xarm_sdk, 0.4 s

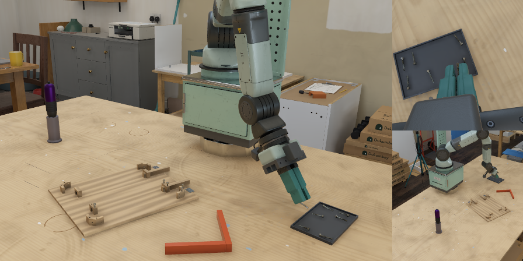R 315 365 67, 18 61 -78, 96 -28 0, 6. Camera 1094 614 485, -78 -53 -33, -57 82 2
arm.set_servo_cartesian([315.2, 365.4, 66.8, -179.9, -39.2, 73.7])
arm.set_gripper_position(56)

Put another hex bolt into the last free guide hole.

arm.set_servo_cartesian([327.6, 334.6, 84.3, -180.1, -32.7, 54.4])
arm.set_gripper_position(2)
